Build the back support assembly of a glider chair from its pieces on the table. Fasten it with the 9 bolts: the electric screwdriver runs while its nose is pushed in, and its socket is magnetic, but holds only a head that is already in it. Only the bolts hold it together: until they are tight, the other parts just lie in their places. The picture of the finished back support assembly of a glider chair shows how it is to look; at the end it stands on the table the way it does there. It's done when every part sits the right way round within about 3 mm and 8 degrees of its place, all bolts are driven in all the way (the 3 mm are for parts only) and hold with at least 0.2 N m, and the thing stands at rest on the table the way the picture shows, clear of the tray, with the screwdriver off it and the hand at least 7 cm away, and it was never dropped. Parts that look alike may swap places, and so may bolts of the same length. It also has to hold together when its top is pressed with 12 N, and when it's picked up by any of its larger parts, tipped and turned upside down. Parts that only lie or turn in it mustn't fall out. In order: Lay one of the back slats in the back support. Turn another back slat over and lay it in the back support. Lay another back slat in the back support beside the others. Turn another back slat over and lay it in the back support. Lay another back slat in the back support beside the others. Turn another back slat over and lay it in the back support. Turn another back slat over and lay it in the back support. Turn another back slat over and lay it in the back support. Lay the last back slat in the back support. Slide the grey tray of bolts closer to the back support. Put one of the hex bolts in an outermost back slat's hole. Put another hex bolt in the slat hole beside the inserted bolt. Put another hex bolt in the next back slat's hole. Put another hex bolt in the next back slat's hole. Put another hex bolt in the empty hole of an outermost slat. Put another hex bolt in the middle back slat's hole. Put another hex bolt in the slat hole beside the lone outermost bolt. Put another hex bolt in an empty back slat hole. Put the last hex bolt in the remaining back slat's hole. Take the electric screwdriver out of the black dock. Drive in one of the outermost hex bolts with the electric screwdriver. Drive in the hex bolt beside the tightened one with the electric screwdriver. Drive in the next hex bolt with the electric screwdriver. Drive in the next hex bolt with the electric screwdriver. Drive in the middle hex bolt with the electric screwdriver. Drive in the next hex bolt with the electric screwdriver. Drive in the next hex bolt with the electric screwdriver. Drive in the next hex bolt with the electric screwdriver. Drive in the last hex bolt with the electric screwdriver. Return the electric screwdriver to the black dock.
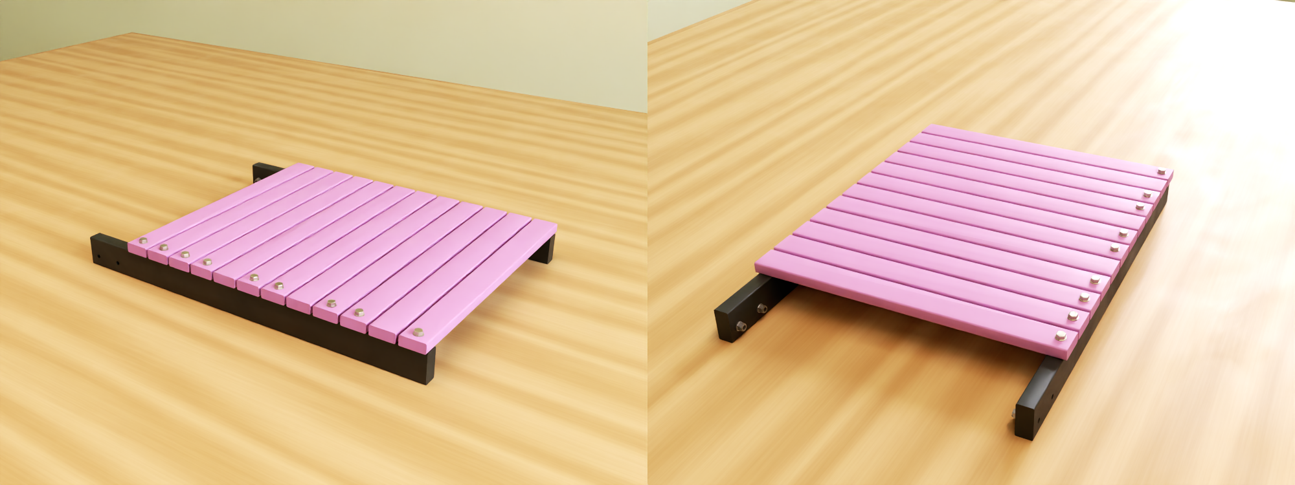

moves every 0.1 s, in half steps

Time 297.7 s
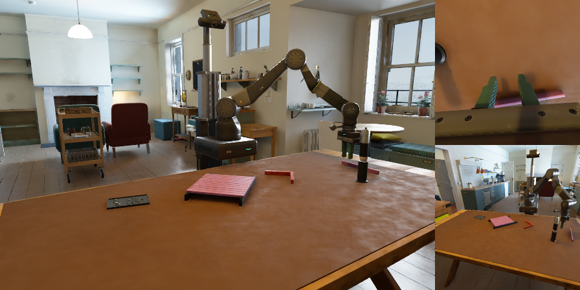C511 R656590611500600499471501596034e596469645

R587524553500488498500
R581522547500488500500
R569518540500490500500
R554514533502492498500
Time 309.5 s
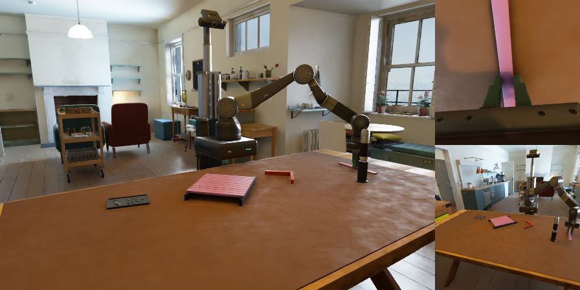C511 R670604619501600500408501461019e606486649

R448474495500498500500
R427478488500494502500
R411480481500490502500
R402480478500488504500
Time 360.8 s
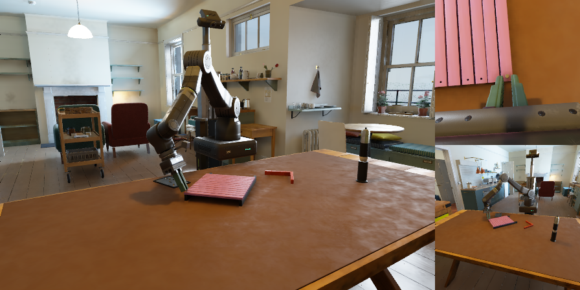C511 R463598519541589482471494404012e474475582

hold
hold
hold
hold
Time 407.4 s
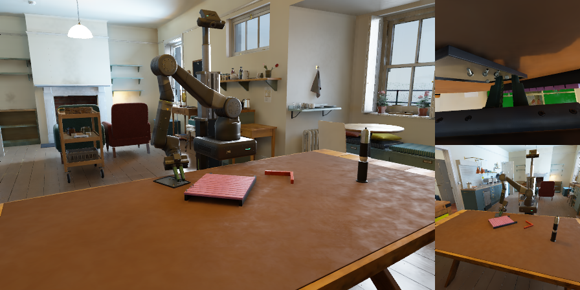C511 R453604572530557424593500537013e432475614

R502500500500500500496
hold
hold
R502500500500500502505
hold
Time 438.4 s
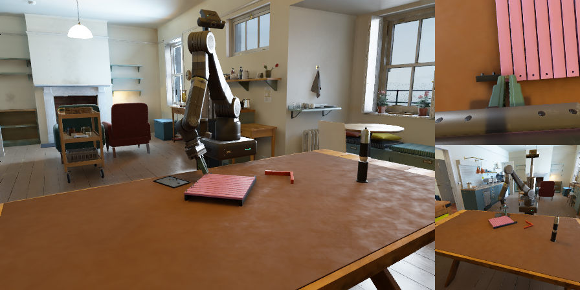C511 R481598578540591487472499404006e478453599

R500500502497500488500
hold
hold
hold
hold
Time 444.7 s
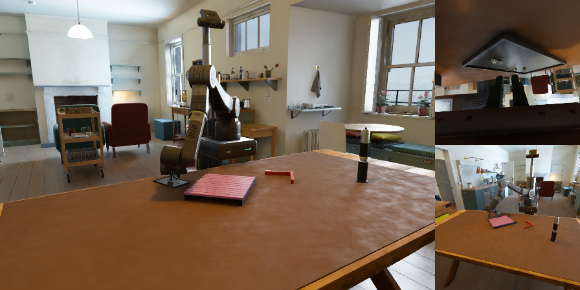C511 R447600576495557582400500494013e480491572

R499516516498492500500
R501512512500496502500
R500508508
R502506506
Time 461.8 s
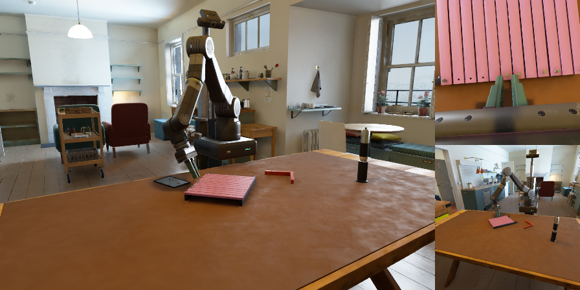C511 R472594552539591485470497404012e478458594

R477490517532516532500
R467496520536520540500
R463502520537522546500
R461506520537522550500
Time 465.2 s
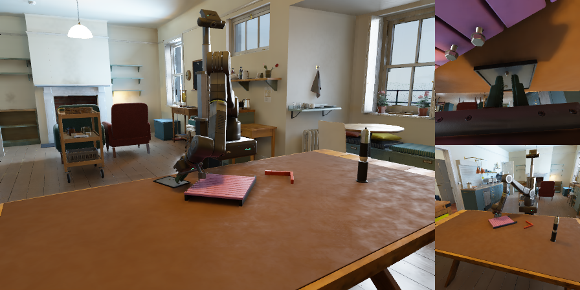C511 R450602565453574548429500429013e497477575

R494510506
R496506504
R498504506
R500502506
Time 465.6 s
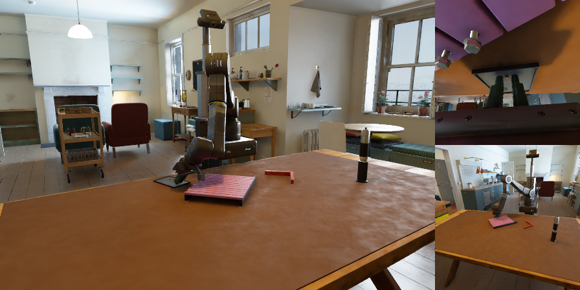C511 R450604566453574548429500429013e496478574

R500502504
hold
hold
R500500502500500500496
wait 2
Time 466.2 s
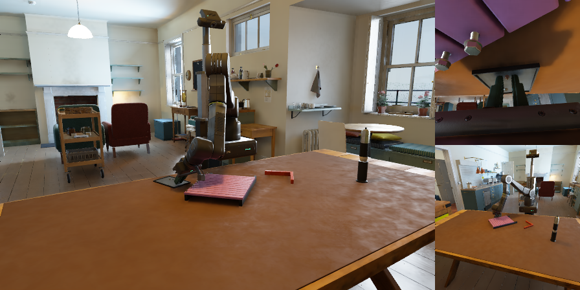C511 R450604566452574548429500429009e496479574

R500500502500500500505
hold
hold
R502500502500500500492
hold
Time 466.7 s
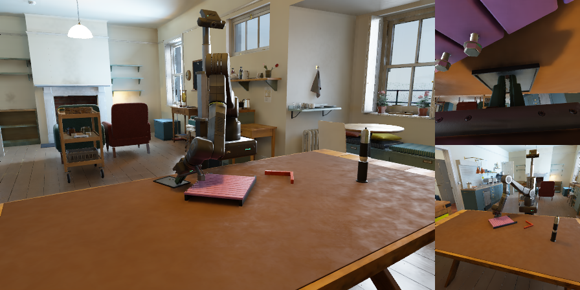C511 R450604566452574548429500429006e496479574

hold
R500500502
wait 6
R500492502498500500500
R502478502496500500500
R510460503493498488500
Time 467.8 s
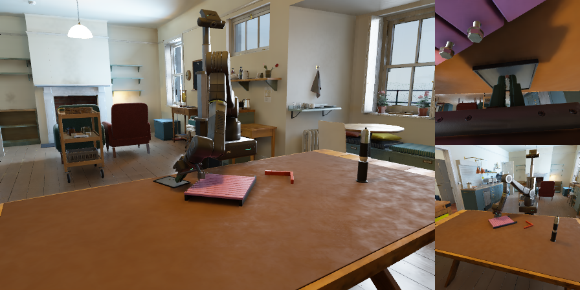C511 R450601566453575547429500429006e496477575

R524444507490496471500
R537440510485492455500
R547444509481488445500
R555454511478484441500
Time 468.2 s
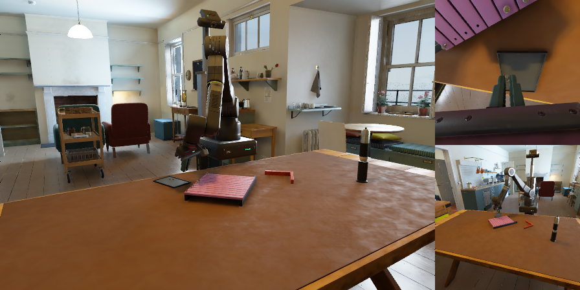C511 R458590567478591534437514423006e495459587

R561464510474480441500
R567476512469476446500
R571486514465474448500
R569498514463476454500
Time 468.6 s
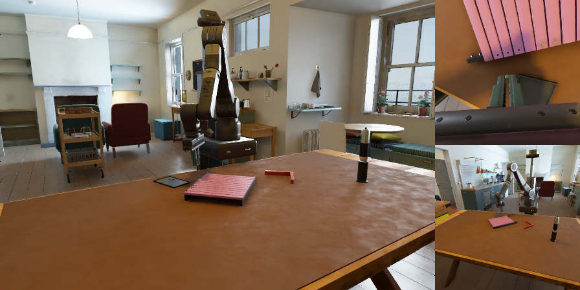C511 R472585570512599511459515410006e492447600

R563508512462478460500
R551516509466482472500
R536524506473488482500
R522526505483494487500
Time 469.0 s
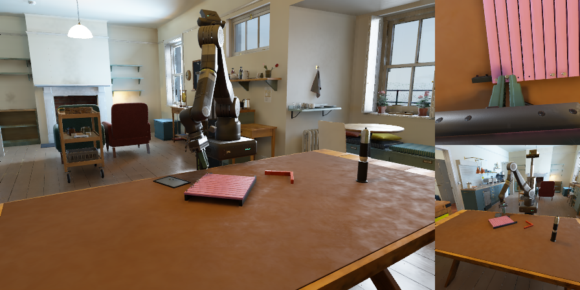C511 R482590571529595492471500404006e488446602

R510524503
R506516502
hold
hold
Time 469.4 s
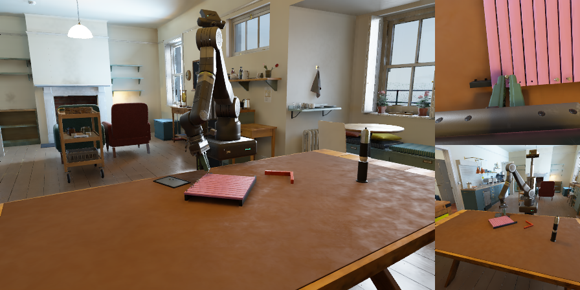C511 R483592571531595490471500404006e486449600

hold
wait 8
R498502502
R496508504498498500500
R494510504496498500500
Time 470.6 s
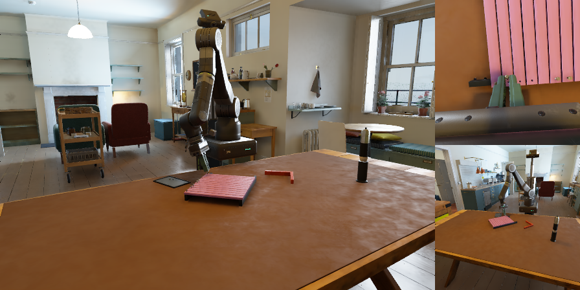C511 R482594572531595490472499404006e486449599

R494510502496498500500
R496508502496498500500
R498504502
hold
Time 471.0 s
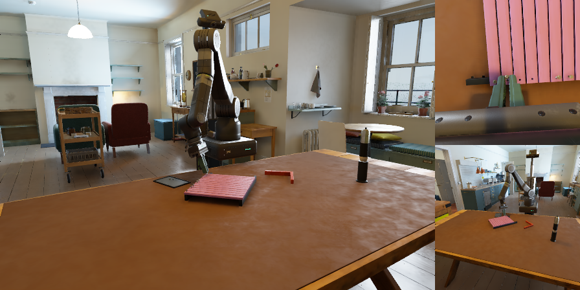C511 R481595572531594488473497404006e484450599

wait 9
R498500502
R496502500
R496504502
R498504502
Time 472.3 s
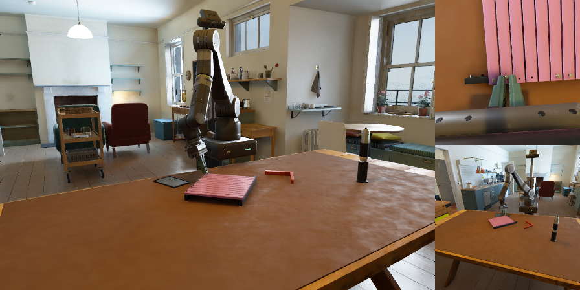C511 R480596572531594488473497404006e483451598

hold
R500502502
R500502502
R502502502
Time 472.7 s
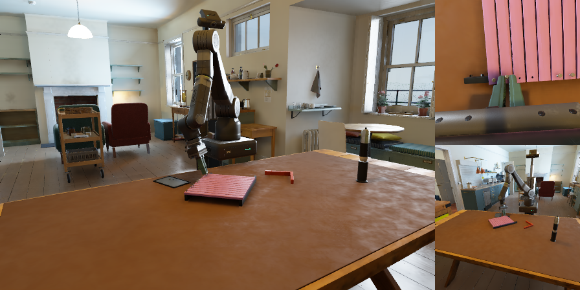C511 R480596572531594488473497404006e483452598

R502502502
hold
R502500502500500498500
R504500500498500494500
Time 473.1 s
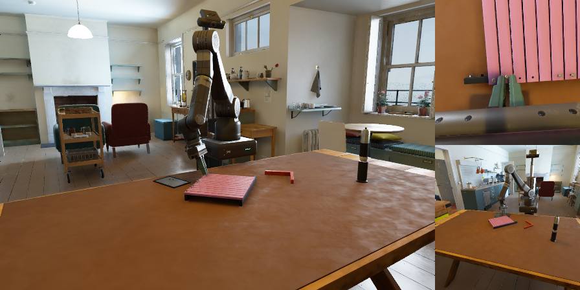C511 R480597572532594488473497404006e483452598

R502502502495500486500
R500502502495500480500
R498500502493500478500
R496500500493500478500
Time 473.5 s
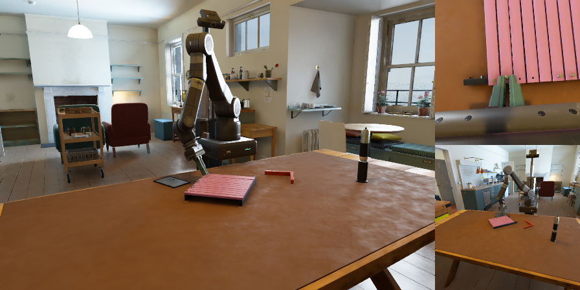C511 R480597572545588484472497404006e476455598

R498502502493500478500
R500502502493500476500
R500500502495500480500
R500498502497500486500
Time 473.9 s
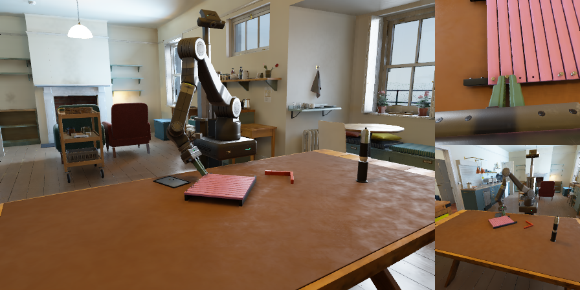C511 R479598572557580481472497404006e467459597

R502498502498500492500
hold
hold
hold
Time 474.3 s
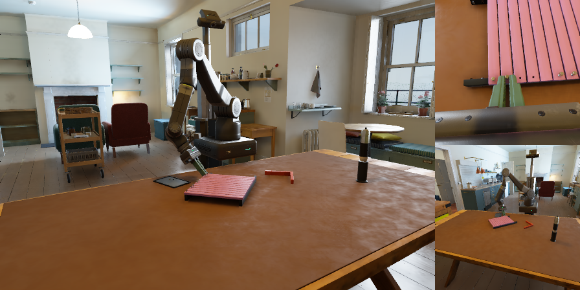C511 R480598572559578480472497404006e465460597

hold
hold
hold
hold
hold
R500500502
hold
R500500502
R500500502
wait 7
R500500502500500500515
R500500502500500500506
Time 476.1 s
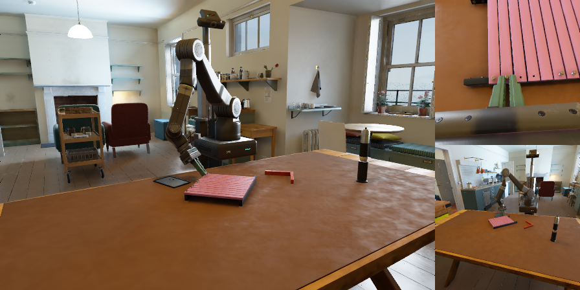C511 R479598572559578480472497404006e465461597

hold
R502498500
hold
hold
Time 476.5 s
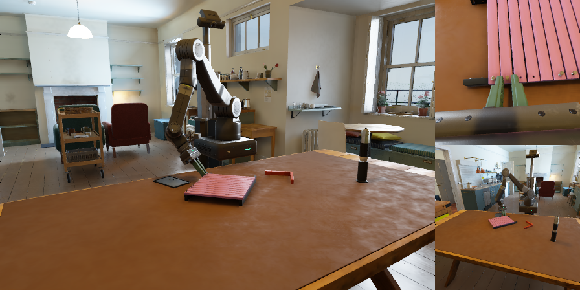C511 R479598572559578480472497404012e465461597

hold
hold
hold
hold
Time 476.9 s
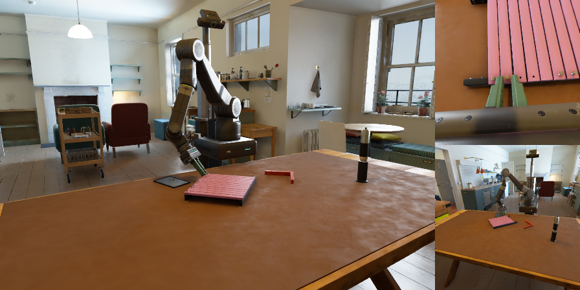C511 R479598572559578480472497404012e465461597

hold
hold
hold
R498494502
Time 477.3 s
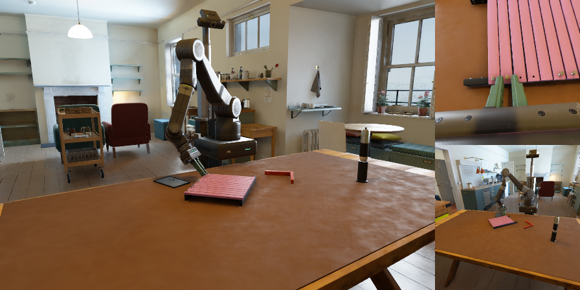C511 R479598572559578480472497404012e465461597

R496482502502502502500
R490476503512504503507
R484482503526510506500
R474490502541516512500
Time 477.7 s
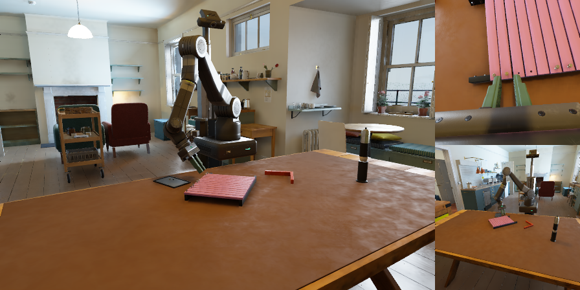C511 R476594573556582488466509406019e468457599

R466494502549522515500
R460498504553526519500
R454502505555526523500
R452504503556526525500
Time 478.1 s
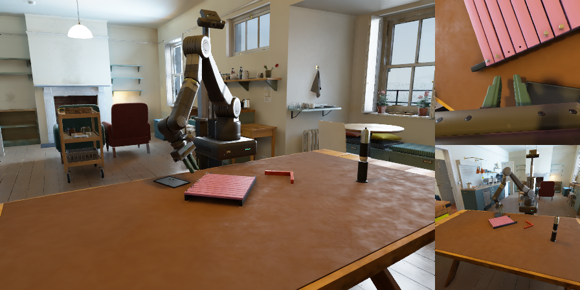C511 R467594573543589513447537424019e473458596

R452506503554528527500
R452506503552528529500
R454508503552528533500
R454508503550526535500
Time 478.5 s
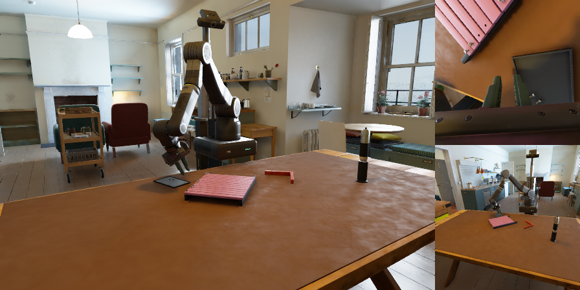C511 R457595573529587539424546454019e474465589

R454506505548526537500
R456506505546526539500
R460506504545524543500
R466506504543522543500
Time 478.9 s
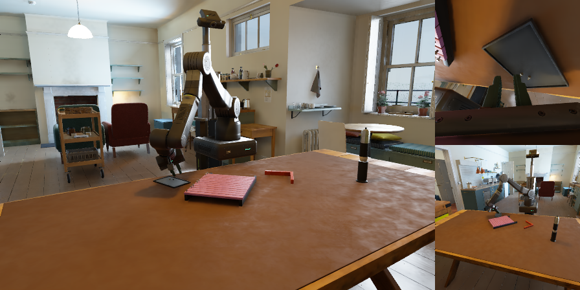C511 R447597574514576563406531484019e474476581

R470504506539518542500
R476504505534516540500
R484504505528512534500
R490502505520508525500
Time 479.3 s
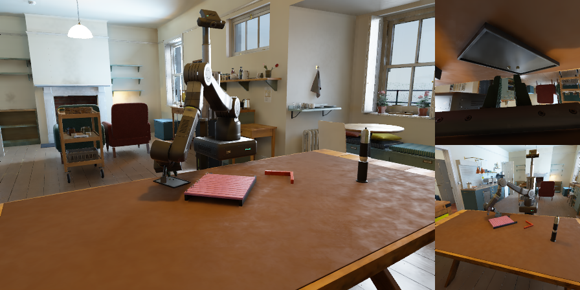C511 R443598574503562579400507499019e475488575

R496502504513506517500
R498500504507502512500
hold
R502498502500500500500
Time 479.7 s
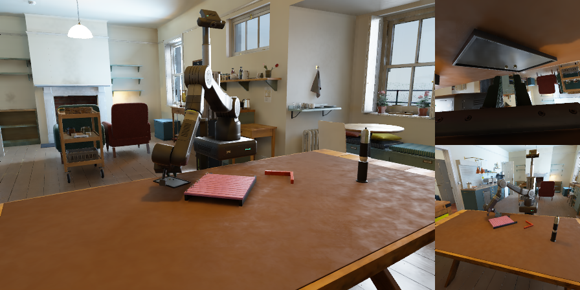C511 R442598574501558581400500501019e475491573

hold
hold
R500500502500500500500
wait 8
R500498504500500500494
